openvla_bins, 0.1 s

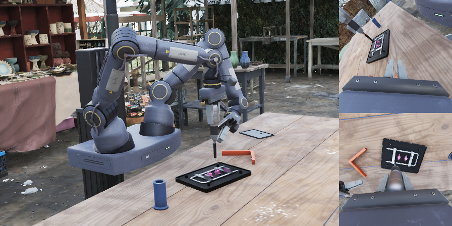R 162 24 1624, 6 98 21, -58 20 -79, 35. L 217 109 1871, -42 66 -62, -44 45 78, 10. Base. Camera 583, -6 -98 -21

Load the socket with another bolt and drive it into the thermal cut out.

130 134 121 128 128 128 0 136 127 138 127 148 108 23 128 128 128
